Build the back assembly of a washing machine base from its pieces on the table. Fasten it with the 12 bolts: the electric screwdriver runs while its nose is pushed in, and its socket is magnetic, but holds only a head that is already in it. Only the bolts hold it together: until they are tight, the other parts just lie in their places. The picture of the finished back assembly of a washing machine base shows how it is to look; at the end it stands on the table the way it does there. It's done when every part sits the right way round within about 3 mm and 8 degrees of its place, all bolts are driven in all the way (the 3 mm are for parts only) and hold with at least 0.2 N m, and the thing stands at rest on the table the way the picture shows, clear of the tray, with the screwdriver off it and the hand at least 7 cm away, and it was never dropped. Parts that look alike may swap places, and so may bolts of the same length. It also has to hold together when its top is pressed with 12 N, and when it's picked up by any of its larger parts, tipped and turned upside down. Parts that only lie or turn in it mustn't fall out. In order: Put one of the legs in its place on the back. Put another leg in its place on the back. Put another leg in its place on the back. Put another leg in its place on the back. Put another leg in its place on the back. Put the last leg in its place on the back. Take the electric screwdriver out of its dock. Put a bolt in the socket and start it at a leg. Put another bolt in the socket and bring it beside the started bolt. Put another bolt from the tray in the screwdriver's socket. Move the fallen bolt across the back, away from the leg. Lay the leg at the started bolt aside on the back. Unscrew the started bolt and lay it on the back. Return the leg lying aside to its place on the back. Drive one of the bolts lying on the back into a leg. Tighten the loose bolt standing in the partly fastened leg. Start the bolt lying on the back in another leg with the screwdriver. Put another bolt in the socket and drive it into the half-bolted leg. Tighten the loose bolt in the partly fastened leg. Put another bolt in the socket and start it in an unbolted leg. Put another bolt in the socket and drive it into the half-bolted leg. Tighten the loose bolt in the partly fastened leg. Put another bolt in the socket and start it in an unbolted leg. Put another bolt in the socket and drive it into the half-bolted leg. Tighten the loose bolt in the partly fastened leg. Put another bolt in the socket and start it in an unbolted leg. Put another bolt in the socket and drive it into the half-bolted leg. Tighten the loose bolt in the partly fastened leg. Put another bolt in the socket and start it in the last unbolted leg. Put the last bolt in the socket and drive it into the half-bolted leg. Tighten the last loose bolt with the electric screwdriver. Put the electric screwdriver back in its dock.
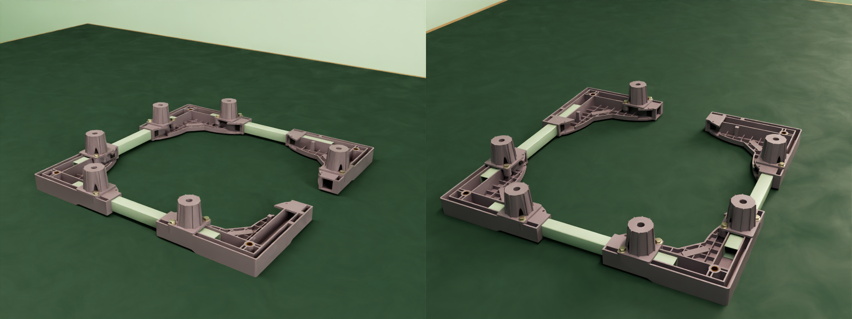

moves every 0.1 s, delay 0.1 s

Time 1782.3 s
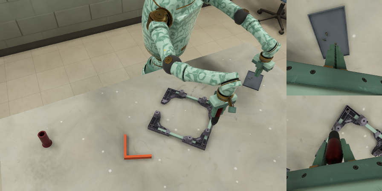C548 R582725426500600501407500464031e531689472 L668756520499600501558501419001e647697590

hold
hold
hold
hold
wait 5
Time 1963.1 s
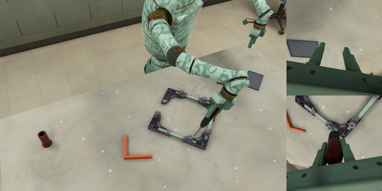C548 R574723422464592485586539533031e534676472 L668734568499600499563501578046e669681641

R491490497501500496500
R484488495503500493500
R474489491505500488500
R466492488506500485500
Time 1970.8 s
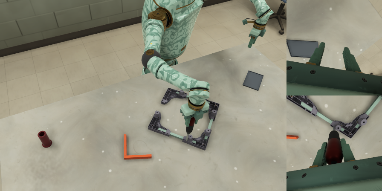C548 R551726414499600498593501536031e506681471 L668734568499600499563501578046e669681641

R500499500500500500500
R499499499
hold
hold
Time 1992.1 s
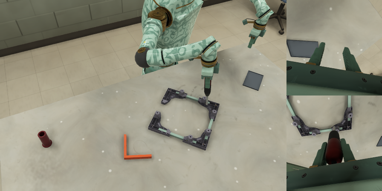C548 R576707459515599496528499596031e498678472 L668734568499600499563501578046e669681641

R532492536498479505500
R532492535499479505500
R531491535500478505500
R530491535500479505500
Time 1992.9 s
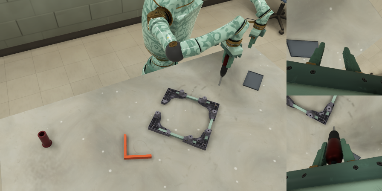C548 R602702488500600499468501595031e533670473 L668734568499600499563501578046e669681641

R504498506
hold
hold
R500498500
hold
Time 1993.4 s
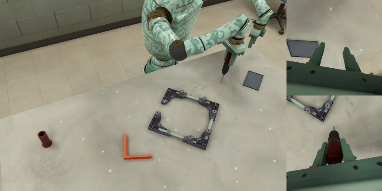C548 R604701490500600499464501593031e537670474 L668734568499600499563501578046e669681641

hold
hold
B499498498
B498496495
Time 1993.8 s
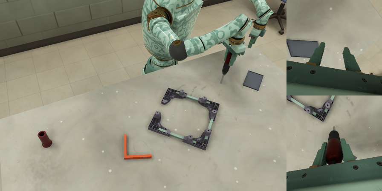C548 R604701490500600499464501593031e537670474 L668734568499600499563501578046e669681641

B498494493
B498492491
B497492490
B496492490
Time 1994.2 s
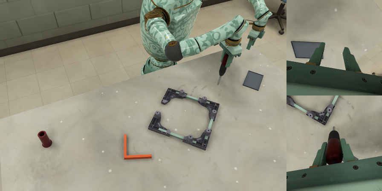C548 R599701486500600499466501594031e532670473 L664734563499600499564501576046e667681636

B497491491
B497492492
B498494493
B499496495
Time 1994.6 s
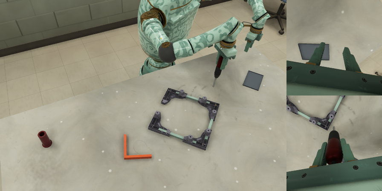C548 R592701483500600499469501595031e525670471 L659734557499600499567501575046e665681631

hold
hold
hold
hold
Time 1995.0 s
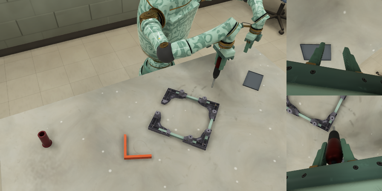C548 R591701482500600499469501595031e523670470 L658734556499600499567501574046e664681629

hold
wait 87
B493499496
B480498489
B470497484
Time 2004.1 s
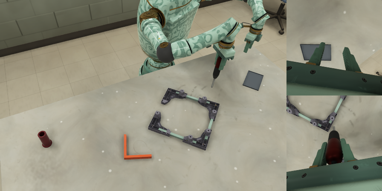C548 R590702482500600499470501595031e521670471 L658734556499600499567501574046e663681629

B470497483
B480498489
B492497493
B496489488
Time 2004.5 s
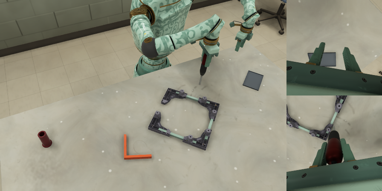C548 R574701487501600498474502597031e506670478 L645733558500600499570501571046e655681630

B493477478
B489467467
B486460459
B485457456
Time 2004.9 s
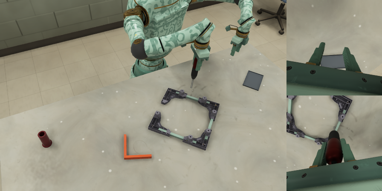C548 R558701479500600499480501598031e489669475 L633734546499600499575502566046e647681617

B486458457
B487461460
B489468468
B493478478
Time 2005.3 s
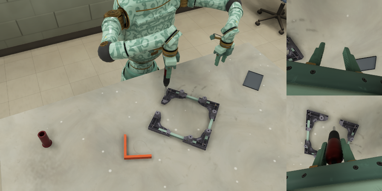C548 R522701467500600499493501600031e453670472 L606734523499600499583501556046e629681592

B497489489
B499491491
B500481481
B500468468
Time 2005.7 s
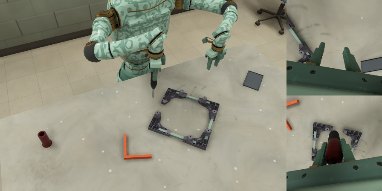C548 R510701464500600499498501600031e440670472 L596734516499600499585502552046e621681583

B499458458
B499453453
B499452453
B499457457
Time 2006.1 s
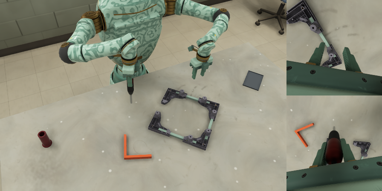C548 R477701453500600499510501599031e410670470 L569734494499600500591501541046e603681559

B499466466
B499478479
hold
hold
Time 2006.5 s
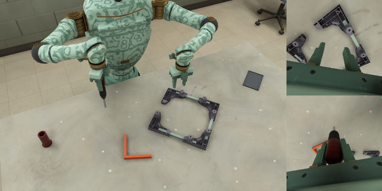C548 R448702447500600499520501598031e384670471 L544734479499600500595501532046e585681540

hold
hold
hold
hold
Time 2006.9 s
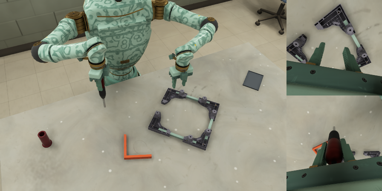C548 R448701448500600499520501598031e384670471 L544734479499600500595501532046e585681540

hold
hold
hold
hold
